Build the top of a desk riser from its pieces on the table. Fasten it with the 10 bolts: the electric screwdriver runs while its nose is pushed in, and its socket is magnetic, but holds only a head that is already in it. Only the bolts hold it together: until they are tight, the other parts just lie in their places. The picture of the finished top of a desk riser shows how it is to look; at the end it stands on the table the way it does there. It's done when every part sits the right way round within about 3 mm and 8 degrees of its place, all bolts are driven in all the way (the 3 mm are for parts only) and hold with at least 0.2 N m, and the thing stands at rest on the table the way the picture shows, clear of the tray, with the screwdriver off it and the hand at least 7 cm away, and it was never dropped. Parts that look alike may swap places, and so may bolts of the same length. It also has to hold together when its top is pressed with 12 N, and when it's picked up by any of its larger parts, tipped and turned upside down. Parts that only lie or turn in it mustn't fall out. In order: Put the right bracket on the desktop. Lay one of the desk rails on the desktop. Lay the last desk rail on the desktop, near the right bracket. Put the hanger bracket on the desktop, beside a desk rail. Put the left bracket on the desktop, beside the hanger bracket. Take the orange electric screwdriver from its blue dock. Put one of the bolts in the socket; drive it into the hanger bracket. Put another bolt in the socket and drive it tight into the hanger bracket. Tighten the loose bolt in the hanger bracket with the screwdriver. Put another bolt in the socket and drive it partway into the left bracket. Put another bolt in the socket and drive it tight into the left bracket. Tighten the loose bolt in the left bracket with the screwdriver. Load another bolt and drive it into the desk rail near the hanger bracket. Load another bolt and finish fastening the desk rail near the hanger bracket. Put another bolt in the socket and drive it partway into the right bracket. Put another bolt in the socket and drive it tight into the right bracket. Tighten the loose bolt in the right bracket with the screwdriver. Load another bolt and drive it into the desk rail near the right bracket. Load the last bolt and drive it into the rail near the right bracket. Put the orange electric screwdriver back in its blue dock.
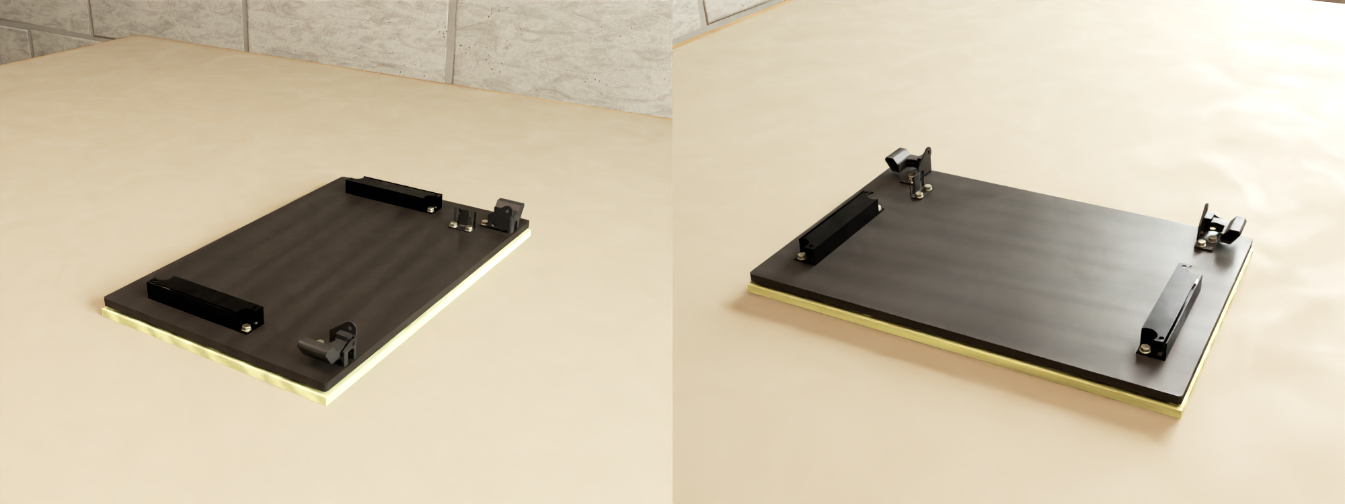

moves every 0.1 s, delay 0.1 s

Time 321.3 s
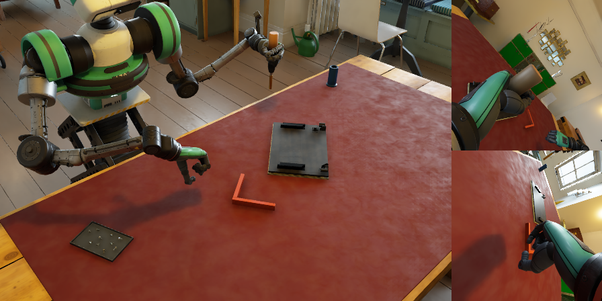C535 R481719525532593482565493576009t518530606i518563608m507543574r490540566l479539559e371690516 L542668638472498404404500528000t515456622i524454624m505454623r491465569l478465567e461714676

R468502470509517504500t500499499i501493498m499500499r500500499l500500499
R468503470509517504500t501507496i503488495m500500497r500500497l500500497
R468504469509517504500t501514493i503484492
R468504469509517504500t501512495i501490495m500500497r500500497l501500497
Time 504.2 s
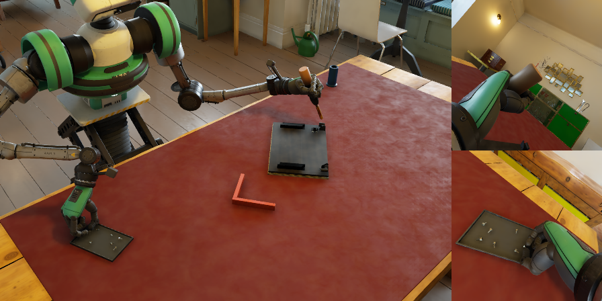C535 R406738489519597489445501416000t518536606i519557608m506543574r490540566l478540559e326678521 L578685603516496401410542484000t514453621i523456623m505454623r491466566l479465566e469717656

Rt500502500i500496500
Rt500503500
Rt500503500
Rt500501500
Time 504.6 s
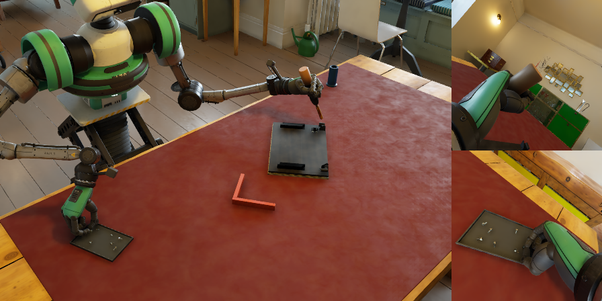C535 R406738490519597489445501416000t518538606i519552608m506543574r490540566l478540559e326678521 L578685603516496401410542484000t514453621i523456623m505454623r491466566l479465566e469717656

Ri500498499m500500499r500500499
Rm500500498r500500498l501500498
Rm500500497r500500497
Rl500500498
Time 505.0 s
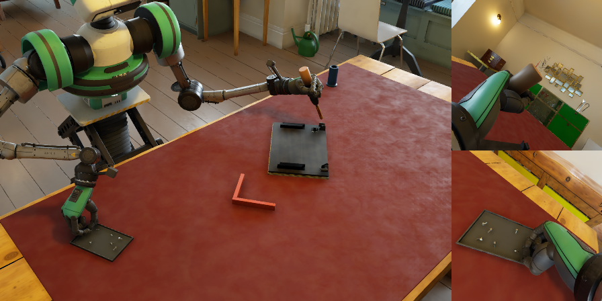C535 R406738490519597489445501416000t518539606i519552608m506543573r490540565l479540559e326678521 L578685603516496401410542484000t514453621i523456623m505454623r491466566l479465566e469717656

R499499500m500500498r500501498
R500494500l500500499
R500490500
R500489500t500501499
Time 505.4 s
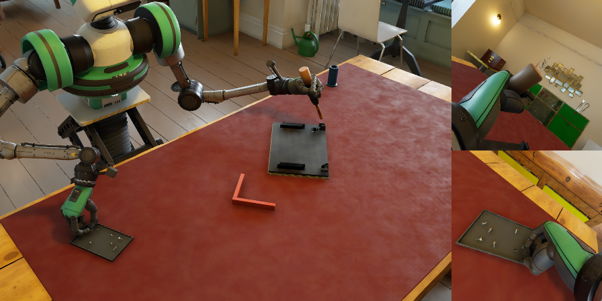C535 R405737490519598489445501416000t518538606i519551608m506543570r490541563l478540557e326678521 L578685603516496401410542484000t514453621i523456623m505454623r491466566l479465566e469717656

R500491500
hold
R500498499
hold
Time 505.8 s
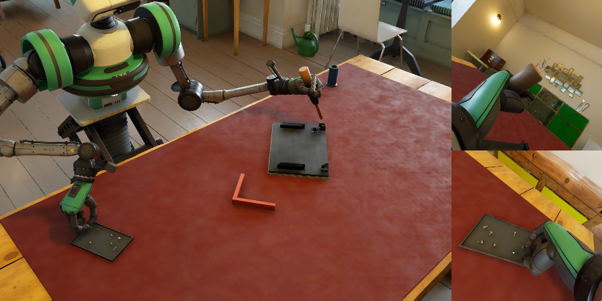C535 R406734490519597489445501416000t517538606i519551608m506543570r490541562l479540556e326677520 L578685603516496401410542484000t514453621i523456623m505454623r491466566l479465566e469717656

hold
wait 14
R499503501
R500507501e501500499
R500509500
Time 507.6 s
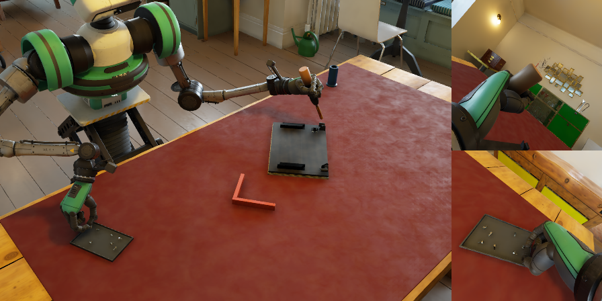C535 R406734489519597489445501416000t517538606i519551608m506543570r490541562l479540556e326677520 L578685603516496401410542484000t514453621i523456623m505454623r491466566l479465566e469717656

R500508500
R499506501t500501500i500499500
Rt500499500i500501500
hold
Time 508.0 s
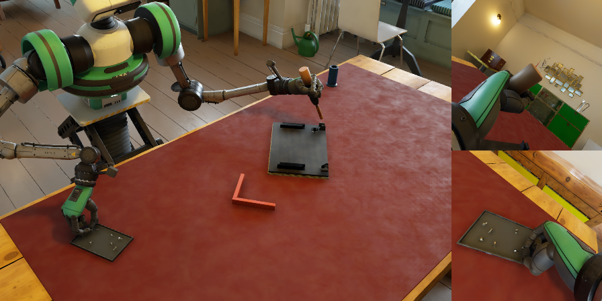C535 R406738490519597489445501416000t517538606i519551608m506543570r490541562l479540556e326678520 L579685603516496401410542484000t514453621i523456623m505454623r491466566l479465566e469717656

Rt500498500i500502500
R500500500t500493500i499509500m500500502r500500502l500500501
Rt500494501i499509500l500500502
Rt500497500i499507500m500500502r500500502
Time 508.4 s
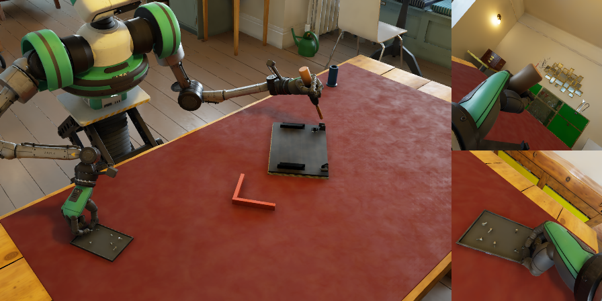C535 R406738490519597489445501416000t517535606i519554608m506543571r490541563l479540557e326678520 L578685603516496401410542484000t514453621i523456623m505454623r491466566l479465566e469717656

Rm500500502r500500502
R500496500t500501500l500500501
R500491500r500499501
R500489500m500500501
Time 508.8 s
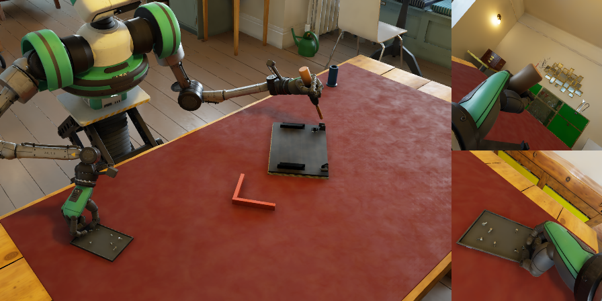C535 R406738490519597489445501416005t517532606i518561608m506543573r490541565l478540559e326678520 L578685603516496401410542484000t514453621i523456623m505454623r491466566l479465566e469717656

R500490500
R499494500
hold
hold
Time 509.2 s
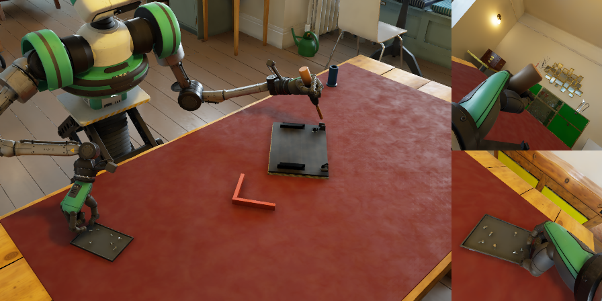C535 R406734490519597489445501416004t517533606i518561608m506543574r490540566l478540559e326676520 L578685603516496401410542484000t514453621i523456623m505454623r491466566l479465566e469717656

hold
hold
hold
hold
hold
hold
hold
hold
hold
hold
hold
hold
hold
hold
hold
Lt503480490
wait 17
R500500500
R501505501i500499500
R502510501
R502511501
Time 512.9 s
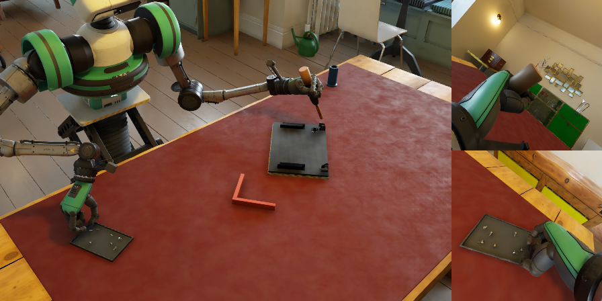C535 R406735490519597489445501416004t517533606i518561608m506543574r490540566l478540559e326677520 L578685603516496401410542484000t514453621i523456623m505454623r491466566l479465566e469717656

R501509501
hold
hold
hold
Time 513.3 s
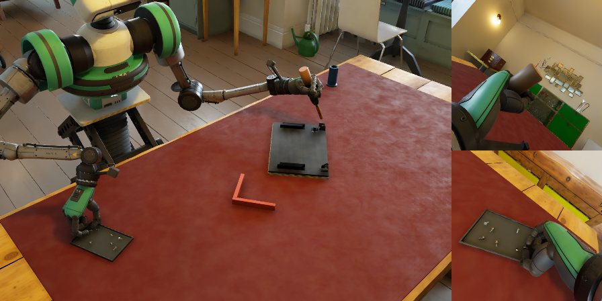C535 R407738490519597489445501416004t517533606i518560608m506543574r490540566l478540559e327679521 L578685603516496401410542484000t514453621i523456623m505454623r491466566l479465566e469717656

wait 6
Ri499501500
Rt500503500i500497500
Rt500504500i500495500
Rt500504500
Ri501495500
Ri501495500
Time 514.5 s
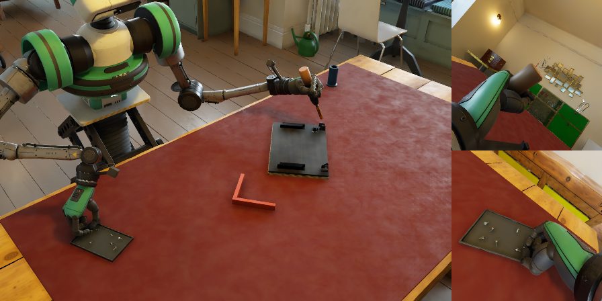C535 R406738490519597489445501416000t518537606i519556608m506543574r490540566l478540559e327679521 L578685603516496401410542484000t514453621i523456623m505454623r491466566l479465566e469717656

Rt500502500
Ri500497500
Rt500503500
Rt500504500
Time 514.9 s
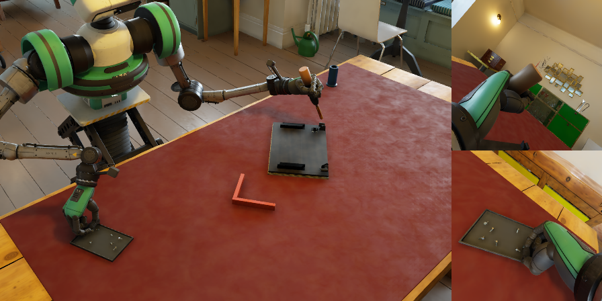C535 R407738490519597489445501416000t518539606i519552608m506543574r490540566l478540559e327679521 L578685603516496401410542484000t514453621i523456623m505454623r491466566l479465566e469717656

Rt500501499i500498499m500500499
Rt500500499m500500498r500500498l501500499
Rm500500497l501500498
R500499500r500500497
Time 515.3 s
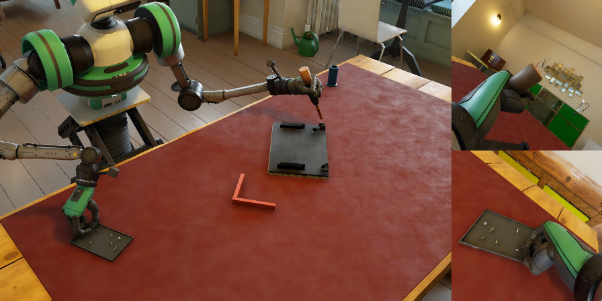C535 R407738490519597489445501416000t518539606i519552608m507543573r490540565l479540559e327679521 L578685603516496401410542484000t514453621i523456623m505454623r491466566l479465566e469717656

R500495500m500500498r500501498l500500498
R500490500i500499499
R499488500
R499490500
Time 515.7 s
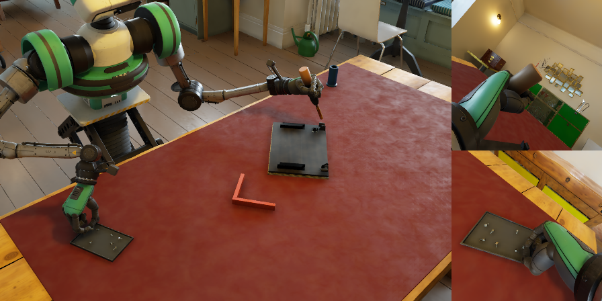C535 R407736490519597489445501416000t517538606i519551608m507543571r490541562l479540556e327678520 L579685603516496401410542484000t514453621i523456623m505454623r491466566l479465566e469717656

hold
Rm500500499
hold
hold
hold
hold
hold
hold
hold
hold
hold
hold
Lt503479489
hold
hold
hold
hold
hold
hold
hold
hold
hold
hold
Lt503480490
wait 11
R501499501
R506497502500498497500t500502499
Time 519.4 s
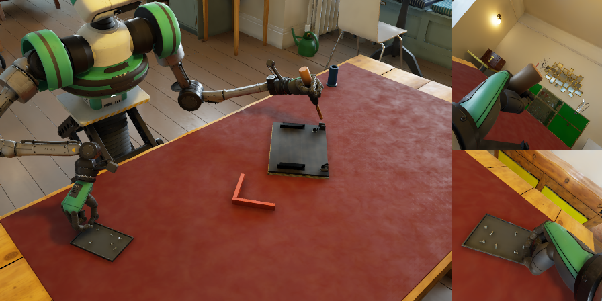C535 R406734490519597489445501416000t517538606i519551608m507543570r490541562l479540556e326677520 L578685603516496401410542484000t514453621i523456623m505454623r491466566l479465566e469717656

R512494504501495494500 L498498498501501500500
R519491506502493491500 L493494493501503500500
R524489508503491489500 L487489487502505501500
R528488508504489487500 L480483479502508503500e501498517
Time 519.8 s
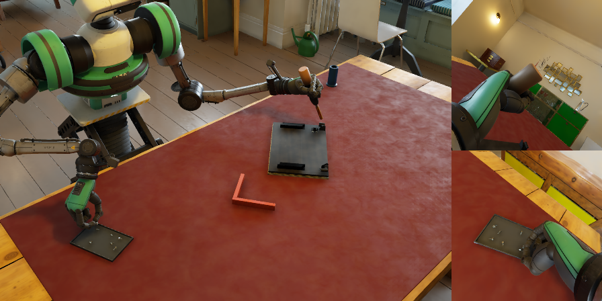C535 R412732491527596491450506413000t517538606i519551608m507543570r490541562l479540556e326677520 L577684602514496401410542486000t514453621i523456623m505454623r491466566l479465566e469717656

R530487509504488486500 L474479472503511504500
R531487510504487486500e499494498 L470476468503513504500
R532487510504487485500 L468475467503513504500
R531487509504488485500 L468475466503513504500
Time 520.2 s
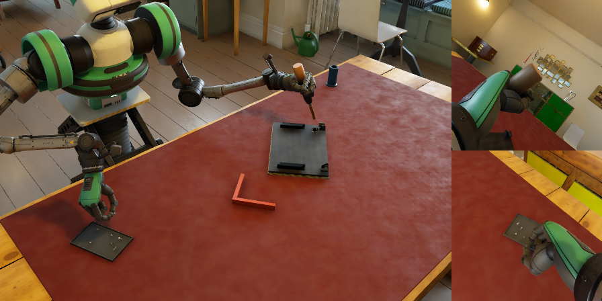C535 R425727496545589503468519407000t517538606i519552608m507543570r490541562l479540556e326676520 L567677591500499400407537500000t514453621i523456623m505454623r491466566l479465566e470716663

R531487510504488485500 L468474466503514504500
R532487510503488485500 L468474467503514504500
R532488509503488485500 L468474467503513504500
R532488509504488485500 L468475467503513504500
